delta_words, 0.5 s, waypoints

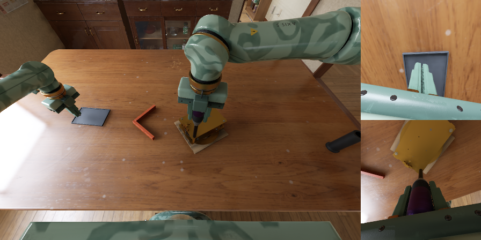R 53 337 249, 0 100 0, 98 0 -19, 34. L -469 501 387, 0 100 0, 37 0 93, 3. Base. Head 0 55. Camera 535, 0 82 57, 100 0 0

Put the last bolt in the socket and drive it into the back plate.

R down 1 tipaway 0 close 34 L right 13 up 2 near 1 ccw 1 tipright 2 close 3 B500500500
